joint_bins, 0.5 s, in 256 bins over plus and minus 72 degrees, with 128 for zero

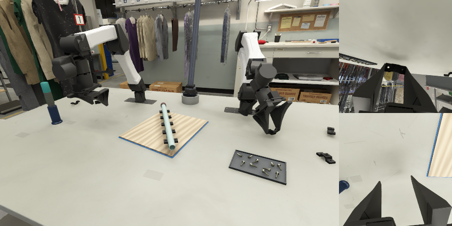R joints 1 29 70 85 90 0, 399 -296 114, -7 0 -100, -1 100 0, 75. L joints -14 -41 163 11 107 14, 275 393 29, 61 45 -66, -58 81 1, 49. Camera 971 268 381, -84 -35 -41, -37 93 -4

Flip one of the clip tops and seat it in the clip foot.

128 128 128 128 128 128 255 128 128 130 126 128 128 154
